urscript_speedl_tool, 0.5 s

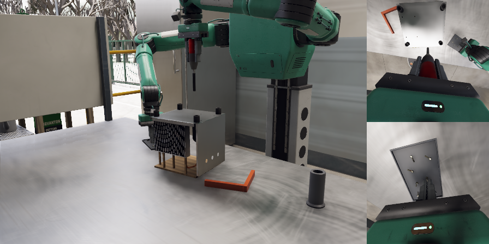R -147 423 1408, 0 100 0, -94 0 -35, 2. L 35 60 1205, 0 100 0, -67 0 75, 34. Camera 438, -1 24 97, 100 3 0

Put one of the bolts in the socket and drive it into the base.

speedl(in_tool([-0.002, 0.001, -0.028, 0.00, 0.00, 0.00]), a=5) # right
rq_move(255) # right
speedl(in_tool([0.001, 0.015, -0.001, -0.01, 0.00, 0.08]), a=5) # left
rq_move(199) # left
